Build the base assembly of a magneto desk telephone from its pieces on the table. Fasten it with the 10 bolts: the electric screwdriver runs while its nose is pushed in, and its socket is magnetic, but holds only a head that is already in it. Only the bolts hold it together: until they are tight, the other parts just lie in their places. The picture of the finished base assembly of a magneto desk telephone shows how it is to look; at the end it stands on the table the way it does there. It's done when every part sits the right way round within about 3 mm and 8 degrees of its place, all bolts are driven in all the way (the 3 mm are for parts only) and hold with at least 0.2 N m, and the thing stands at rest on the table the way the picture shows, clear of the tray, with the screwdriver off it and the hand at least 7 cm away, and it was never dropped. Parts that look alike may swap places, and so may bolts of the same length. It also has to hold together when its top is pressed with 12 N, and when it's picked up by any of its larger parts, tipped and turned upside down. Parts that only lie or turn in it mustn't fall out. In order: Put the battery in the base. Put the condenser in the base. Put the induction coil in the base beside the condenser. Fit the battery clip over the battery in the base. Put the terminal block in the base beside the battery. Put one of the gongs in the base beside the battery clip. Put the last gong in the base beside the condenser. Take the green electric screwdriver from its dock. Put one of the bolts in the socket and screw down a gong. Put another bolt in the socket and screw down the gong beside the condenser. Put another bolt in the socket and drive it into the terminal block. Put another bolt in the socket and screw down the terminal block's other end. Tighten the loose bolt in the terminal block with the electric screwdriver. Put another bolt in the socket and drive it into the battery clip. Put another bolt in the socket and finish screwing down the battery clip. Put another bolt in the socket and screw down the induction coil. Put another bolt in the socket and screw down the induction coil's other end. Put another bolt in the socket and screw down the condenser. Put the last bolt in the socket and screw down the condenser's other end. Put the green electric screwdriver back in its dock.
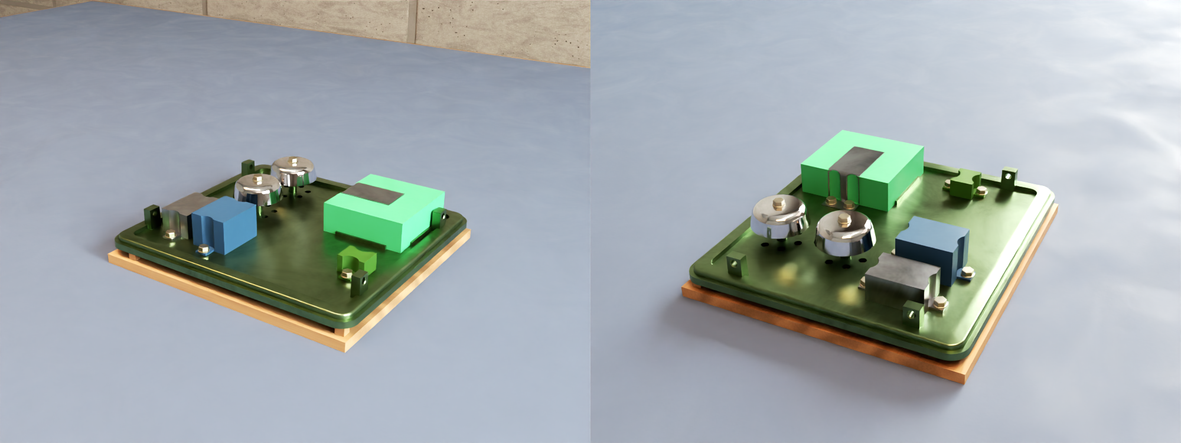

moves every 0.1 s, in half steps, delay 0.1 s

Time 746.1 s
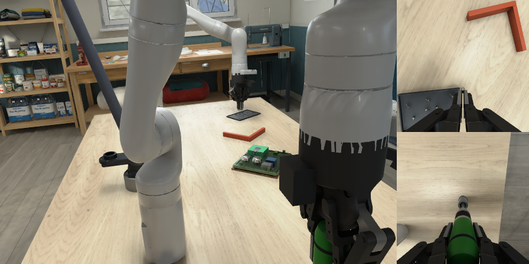C520 R529561321500600500516500401038e492451383 L540604615496597475415483450002e472500652

R511444526503500499500 L503484393466532495500
R515452549504500500500 L504486391464532494500
R520458568505500498500 L504486391465530493500
R524468586507500499500 L504484391466528491500e528564520
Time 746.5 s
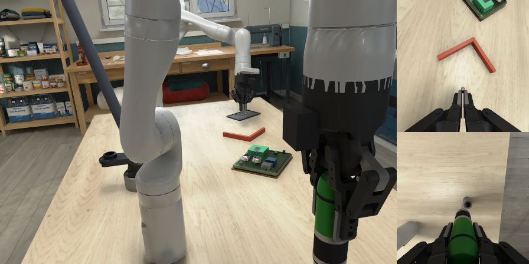C520 R531551328500600502515502401038e489449387 L541601596492590457406479473002e475507655

R528476597507500499500 L503484393467528489500
R531484603507498499500 L502484394465528488500
R530488605508500498500 L500482394465526486500
R527490605508500498500 L498482399465522486500
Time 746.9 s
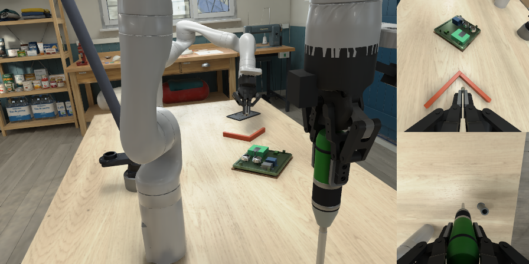C520 R538547351501600508516507401038e480447396 L541597570487576437401484501002e483523658

R525490606508500498500 L497480403467520485500e528574508
R525492609507500499500 L497478417472518485500
R525492609507500499500 L496478432477514488500
R523494605508500498500 L495482454484510491500
